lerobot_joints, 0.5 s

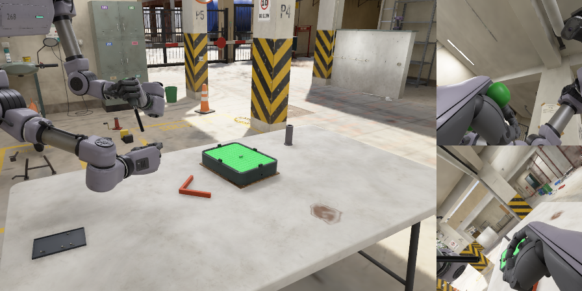R joints 18 9 58 98 -74 -18, 498 -87 270, -28 95 -11, 96 29 4, 0, tips 15 40 108, 21 51 109, 5 44 65, -12 42 58, -27 39 53. L joints 8 -5 82 117 -100 -28, 352 -26 445, -67 -73 13, -58 41 -71, 0, tips 15 -22 123, 19 -28 114, 5 -43 76, -11 -39 75, -27 -36 73. Torso joints 685. Base. Camera 883 -973 641, -17 92 -37, 98 18 -1
{"right_j1.pos": 18.4, "right_j2.pos": 8.8, "right_j3.pos": 57.9, "right_j4.pos": 98.1, "right_j5.pos": -73.8, "right_j6.pos": -18.3, "right_grip.pos": 0, "right_thumb_x.pos": 15.4, "right_thumb_y.pos": 40.4, "right_thumb_z.pos": 107.9, "right_index_x.pos": 21.2, "right_index_y.pos": 50.5, "right_index_z.pos": 109.1, "right_middle_x.pos": 5.0, "right_middle_y.pos": 44.0, "right_middle_z.pos": 65.1, "right_ring_x.pos": -11.6, "right_ring_y.pos": 42.0, "right_ring_z.pos": 58.2, "right_little_x.pos": -27.5, "right_little_y.pos": 39.0, "right_little_z.pos": 52.8, "left_j1.pos": 8.4, "left_j2.pos": -5.4, "left_j3.pos": 82.5, "left_j4.pos": 117.4, "left_j5.pos": -99.7, "left_j6.pos": -27.8, "left_grip.pos": 0, "left_thumb_x.pos": 14.8, "left_thumb_y.pos": -21.6, "left_thumb_z.pos": 123.4, "left_index_x.pos": 18.9, "left_index_y.pos": -27.7, "left_index_z.pos": 114.1, "left_middle_x.pos": 5.0, "left_middle_y.pos": -43.0, "left_middle_z.pos": 76.1, "left_ring_x.pos": -11.0, "left_ring_y.pos": -39.2, "left_ring_z.pos": 74.7, "left_little_x.pos": -26.5, "left_little_y.pos": -36.2, "left_little_z.pos": 72.6, "t1.pos": 685.4, "forward.pos": 0.0, "left.pos": 0.0, "turn_left.pos": 0.0}

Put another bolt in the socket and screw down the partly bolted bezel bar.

{"right_j1.pos": 16.9, "right_j2.pos": 8.5, "right_j3.pos": 61.7, "right_j4.pos": 97.1, "right_j5.pos": -74.2, "right_j6.pos": -15.3, "right_grip.pos": 0, "right_thumb_x.pos": 17.0, "right_thumb_y.pos": 42.9, "right_thumb_z.pos": 107.3, "right_index_x.pos": 21.2, "right_index_y.pos": 46.6, "right_index_z.pos": 106.2, "right_middle_x.pos": 5.0, "right_middle_y.pos": 44.0, "right_middle_z.pos": 65.4, "right_ring_x.pos": -11.6, "right_ring_y.pos": 42.0, "right_ring_z.pos": 58.2, "right_little_x.pos": -27.2, "right_little_y.pos": 39.1, "right_little_z.pos": 52.8, "left_j1.pos": 8.5, "left_j2.pos": -5.4, "left_j3.pos": 82.7, "left_j4.pos": 117.2, "left_j5.pos": -99.8, "left_j6.pos": -27.9, "left_grip.pos": 0, "left_thumb_x.pos": 19.6, "left_thumb_y.pos": -40.0, "left_thumb_z.pos": 120.2, "left_index_x.pos": 17.9, "left_index_y.pos": -13.0, "left_index_z.pos": 100.8, "left_middle_x.pos": 5.0, "left_middle_y.pos": -42.4, "left_middle_z.pos": 72.5, "left_ring_x.pos": -11.0, "left_ring_y.pos": -40.6, "left_ring_z.pos": 65.8, "left_little_x.pos": -26.7, "left_little_y.pos": -37.3, "left_little_z.pos": 58.9, "t1.pos": 685.5, "forward.pos": 0.0, "left.pos": 0.0, "turn_left.pos": 0.0}
